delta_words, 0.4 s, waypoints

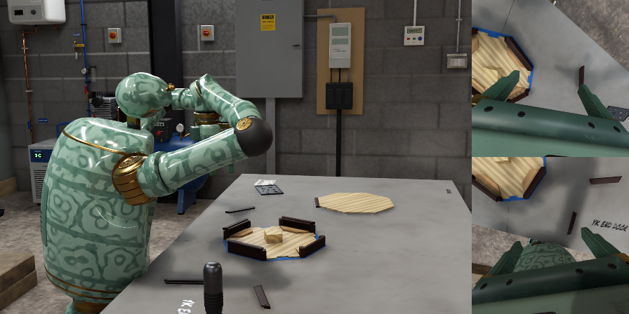R -84 322 1522, -1 100 0, 28 0 -96, 110. L -34 402 1902, 0 100 0, -14 0 99, 110. Base. Camera 1373, 0 19 98, 100 2 0

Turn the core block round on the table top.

R right 0 L right 14 down 12 near 20 close 36
